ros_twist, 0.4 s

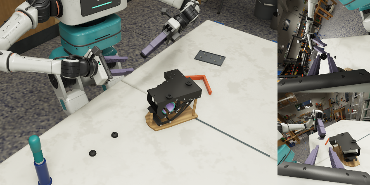R 412 -75 241, 0 94 -35, 86 -17 -47, 44. L 427 5 269, -1 -92 -39, -50 34 -80, 28. Base. Camera 1258 -737 971, -59 51 -63, 64 77 2

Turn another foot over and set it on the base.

right_twist: {linear: {x: 0.053, y: -0.071, z: -0.099}, angular: {x: -0.68, y: 0.02, z: 0.00}}
right_gripper: {position: 0.044}
left_twist: {linear: {x: 0.068, y: -0.032, z: -0.039}, angular: {x: 0.71, y: 0.00, z: 0.00}}
left_gripper: {position: 0.025}
cmd_vel: {linear: {x: 0.000, y: 0.000}, angular: {z: 0.000}}
